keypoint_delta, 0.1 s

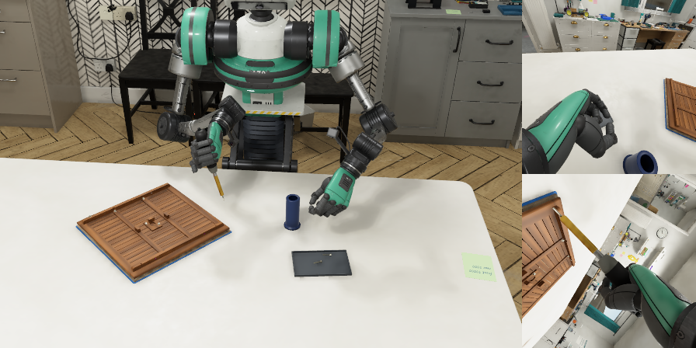R -206 817 1354, -88 25 -41, 45 14 -88, 0, tips 37 65 102, 20 38 69, 5 36 70, -9 29 68, -21 28 68. L 126 904 1268, -64 75 14, 13 -7 99, 2, tips 18 -34 106, 18 -60 108, 6 -43 74, -10 -40 66, -21 -39 59. Base. Camera 1027, 0 53 85, 100 0 0

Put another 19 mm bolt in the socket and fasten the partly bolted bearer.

R481510505486477532480478530t498507496i500507484m499508483r498513482l499513477 L499511488522521481522518472t500501500i500500501m500500500r500500500l500500501
